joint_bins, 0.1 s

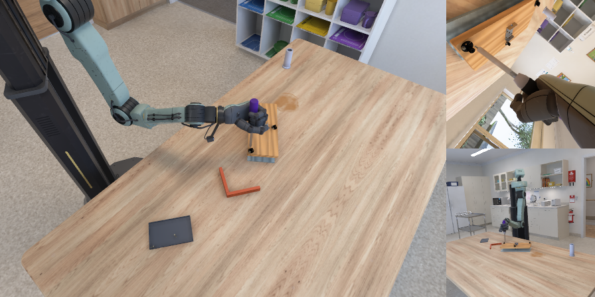R joints 43 7 108 44 -36 -133, 610 -408 226, 56 -83 -1, 83 56 -7, 0, tips 44 76 123, 27 49 77, 7 48 77, -13 45 71. Torso joints 592. Base. Camera 229 -986 945, 21 59 -78, 94 -34 0

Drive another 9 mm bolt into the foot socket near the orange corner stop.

128 128 127 129 129 126 0 128 128 128 128 128 128 128 128 128 128 128 128 128 128 128 128
